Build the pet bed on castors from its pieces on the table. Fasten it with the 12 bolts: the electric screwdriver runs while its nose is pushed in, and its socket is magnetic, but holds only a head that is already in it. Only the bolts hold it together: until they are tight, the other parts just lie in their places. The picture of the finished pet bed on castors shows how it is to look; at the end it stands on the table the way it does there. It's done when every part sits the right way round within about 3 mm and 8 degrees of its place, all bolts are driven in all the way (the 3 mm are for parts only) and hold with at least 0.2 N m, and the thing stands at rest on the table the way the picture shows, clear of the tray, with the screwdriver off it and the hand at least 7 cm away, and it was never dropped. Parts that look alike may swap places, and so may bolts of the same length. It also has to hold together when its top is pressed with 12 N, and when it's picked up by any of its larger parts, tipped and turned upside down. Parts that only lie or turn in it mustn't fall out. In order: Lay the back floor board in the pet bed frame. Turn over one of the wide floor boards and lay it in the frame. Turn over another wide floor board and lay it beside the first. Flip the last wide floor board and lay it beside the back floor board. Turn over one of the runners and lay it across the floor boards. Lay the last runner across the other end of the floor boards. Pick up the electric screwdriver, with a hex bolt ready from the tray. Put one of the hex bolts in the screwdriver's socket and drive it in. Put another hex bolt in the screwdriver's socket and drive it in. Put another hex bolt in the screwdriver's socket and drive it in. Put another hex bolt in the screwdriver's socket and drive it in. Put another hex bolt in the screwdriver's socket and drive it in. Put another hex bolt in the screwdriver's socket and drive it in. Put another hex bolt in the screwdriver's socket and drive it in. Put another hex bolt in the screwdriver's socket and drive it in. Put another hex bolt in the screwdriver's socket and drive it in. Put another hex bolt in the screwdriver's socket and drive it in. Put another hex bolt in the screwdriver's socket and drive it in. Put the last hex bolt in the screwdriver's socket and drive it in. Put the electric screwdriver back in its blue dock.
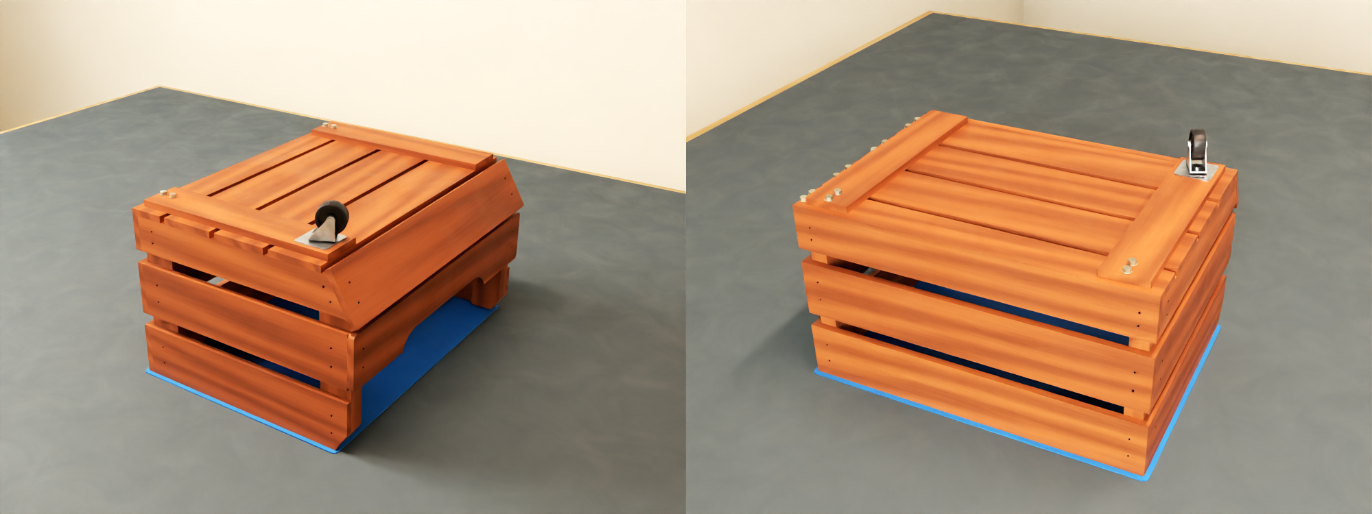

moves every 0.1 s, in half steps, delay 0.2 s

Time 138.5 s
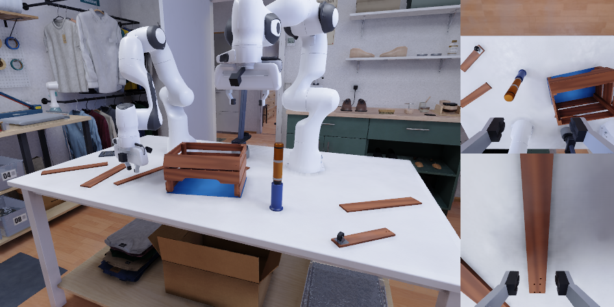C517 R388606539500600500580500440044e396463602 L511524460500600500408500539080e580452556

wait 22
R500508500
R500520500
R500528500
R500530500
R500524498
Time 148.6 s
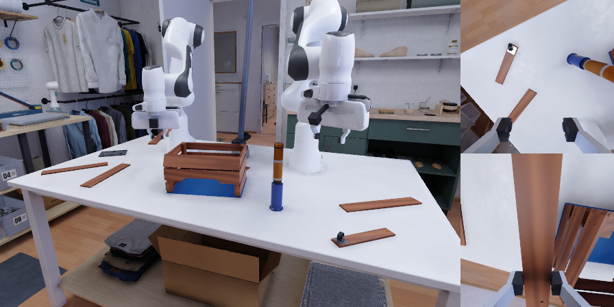C517 R426566534499600500600501508031e440452634 L575552445499600500432499573062e589452553

R602482522500442500500 L593552510500516500500
R603488520502442500500e510504529 L591554515500516500500
R605492516502442498500 L591552519498516500500
R605498510500442498500 L590554523498516500500
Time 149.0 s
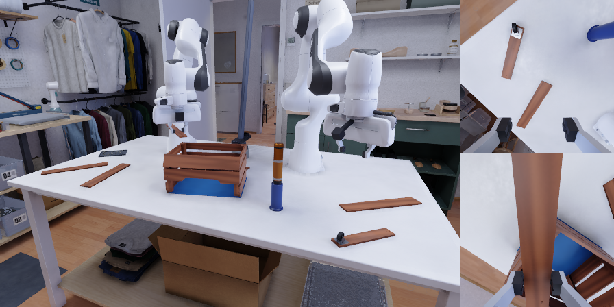C517 R448562539499600500587501549031e444453643 L595563447500600501442499582062e591452549

R606504502500440498500 L590550527500516500500
R606510492500440500500 L586554531500516498500
R605514484500440500500 L586554533500516498500
R601522476500442498500 L584554537500516500500
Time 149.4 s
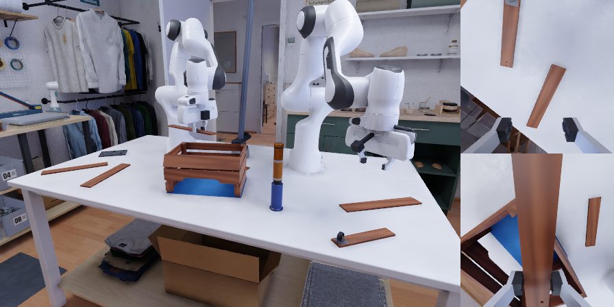C517 R470562539499600500558501582031e441453638 L614575452499600500454500589062e593454545

R592528470502446498500 L584552537500514500500
R571532474500458498500 L583554541500514498500
R545530481500474498500 L581556545500516498500
R521522491500488496500 L581556547500516500500
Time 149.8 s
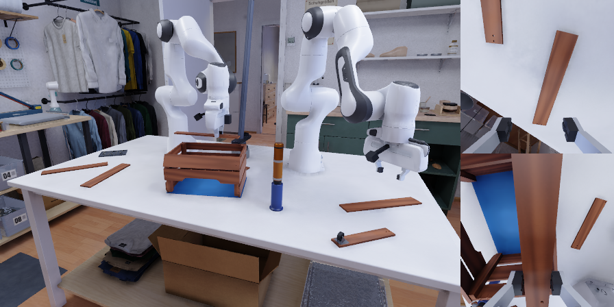C517 R489568534499600500522500597031e433454617 L632586461500600500465500594062e596456538

R506510496500496498500 L579556547500514500500
R500502498 L577556545500514500500
L573556542500514498500
L556550535500510498500
